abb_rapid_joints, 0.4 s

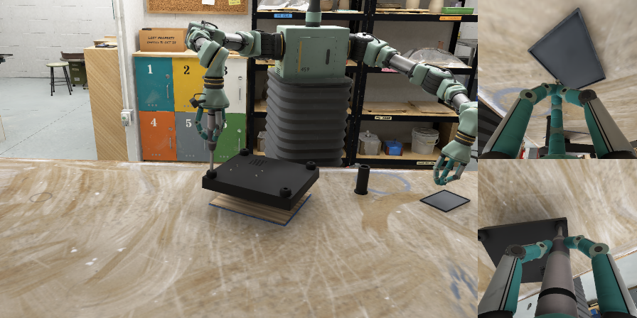R joints 107 52 -118 69 -106 94 -32, 565 -460 243, 6 -3 -100, -96 -29 -4, 23, tips 0 -17 146, 20 8 146, -15 14 146. L joints 71 37 -82 48 -110 92 1, 596 327 62, -4 -28 -96, 93 33 -14, 0, tips 0 3 145, 4 -2 145, -5 -4 147. Torso joints 389. Base. Camera 1737 -536 641, -92 12 -38, 13 99 1
T_ROB_R: MoveAbsJ [107.2,52.4,-117.6,68.8,-105.6,93.8,-31.9], vmax, fine, tool0;
T_ROB_R: g_MoveTo 23.0;
T_ROB_R: Set_thumb [0.0,-16.7,145.7];
T_ROB_R: Set_index [20.3,7.7,145.8];
T_ROB_R: Set_middle [-14.6,13.7,145.7];
T_ROB_L: MoveAbsJ [71.0,36.7,-82.1,47.9,-110.1,92.2,1.0], vmax, fine, tool0;
T_ROB_L: g_MoveTo 0.0;
T_ROB_L: Set_thumb [0.0,3.3,145.3];
T_ROB_L: Set_index [4.3,-2.1,145.4];
T_ROB_L: Set_middle [-5.1,-4.5,147.3];
Set_torso [388.9];
Set_base [0.0,0.0,0.0];

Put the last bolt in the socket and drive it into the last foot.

T_ROB_R: MoveAbsJ [104.6,52.6,-117.5,68.5,-105.5,91.4,-31.1], vmax, fine, tool0;
T_ROB_R: g_MoveTo 10.0;
T_ROB_R: Set_thumb [0.0,-14.7,144.7];
T_ROB_R: Set_index [16.9,5.7,144.4];
T_ROB_R: Set_middle [-11.7,11.3,144.2];
T_ROB_L: MoveAbsJ [71.2,36.2,-82.3,47.1,-110.1,92.4,0.7], vmax, fine, tool0;
T_ROB_L: g_MoveTo 50.4;
T_ROB_L: Set_thumb [0.0,-25.8,122.2];
T_ROB_L: Set_index [-30.7,17.8,108.5];
T_ROB_L: Set_middle [33.6,19.5,106.3];
Set_base [0.1,-0.2,0.0];
